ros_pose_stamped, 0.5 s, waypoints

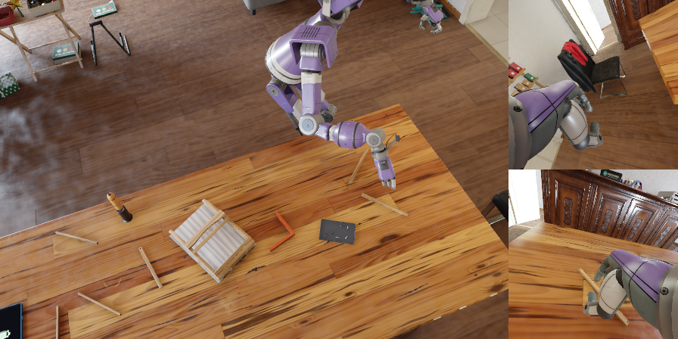R 553 -488 850, 33 7 -94, 43 -90 9, 12, tips 18 28 106, 17 67 107, 6 43 74, -10 40 66. L 483 299 1023, 0 0 -100, -97 26 0, 12, tips 17 -28 106, 17 -67 107, 6 -43 74, -10 -40 66. Base. Camera 490 -1496 2397, -28 46 -84, 90 42 -7
right_pose: {position: {x: 0.5526, y: -0.4882, z: 0.8505}, orientation: {x: 0.959, y: 0.227, z: 0.170, w: 0.005}}
right_gripper: {position: 0.0124}
right_thumb: {thumb_x: 0.0176, thumb_y: 0.0275, thumb_z: 0.1061}
right_index: {index_x: 0.0173, index_y: 0.0668, index_z: 0.1075}
right_middle: {middle_x: 0.0061, middle_y: 0.0431, middle_z: 0.0739}
right_ring: {ring_x: -0.0103, ring_y: 0.0404, ring_z: 0.0660}
left_pose: {position: {x: 0.4830, y: 0.2991, z: 1.0226}, orientation: {x: 0.610, y: -0.792, z: 0.000, w: 0.000}}
left_gripper: {position: 0.0124}
left_thumb: {thumb_x: 0.0173, thumb_y: -0.0275, thumb_z: 0.1064}
left_index: {index_x: 0.0173, index_y: -0.0667, index_z: 0.1073}
left_middle: {middle_x: 0.0063, middle_y: -0.0431, middle_z: 0.0738}
left_ring: {ring_x: -0.0100, ring_y: -0.0402, ring_z: 0.0663}
base: {forward: 0.0000, left: 0.0000, turn_left: 0.000}

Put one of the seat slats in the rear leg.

right_pose: {position: {x: 0.5796, y: -0.5617, z: 0.7744}, orientation: {x: 0.975, y: -0.048, z: 0.218, w: 0.013}}
right_gripper: {position: 0.0122}
right_thumb: {thumb_x: 0.0173, thumb_y: 0.0275, thumb_z: 0.1059}
right_index: {index_x: 0.0172, index_y: 0.0668, index_z: 0.1075}
right_middle: {middle_x: 0.0060, middle_y: 0.0431, middle_z: 0.0740}
right_ring: {ring_x: -0.0104, ring_y: 0.0404, ring_z: 0.0660}
left_pose: {position: {x: 0.4829, y: 0.2993, z: 1.0225}, orientation: {x: 0.610, y: -0.792, z: 0.000, w: 0.000}}
left_gripper: {position: 0.0129}
left_thumb: {thumb_x: 0.0172, thumb_y: -0.0275, thumb_z: 0.1064}
left_index: {index_x: 0.0172, index_y: -0.0666, index_z: 0.1072}
left_middle: {middle_x: 0.0063, middle_y: -0.0423, middle_z: 0.0732}
